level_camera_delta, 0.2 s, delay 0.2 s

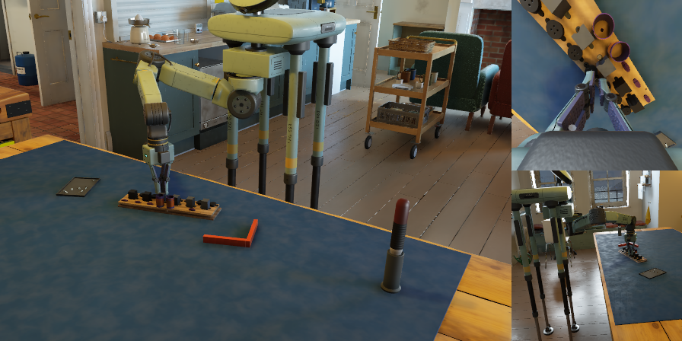R -288 657 1471, 1 100 -2, -81 0 -59, 6. Base. Camera 707, 1 37 93, 100 -2 0

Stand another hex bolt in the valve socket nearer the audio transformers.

R500503500500500500498
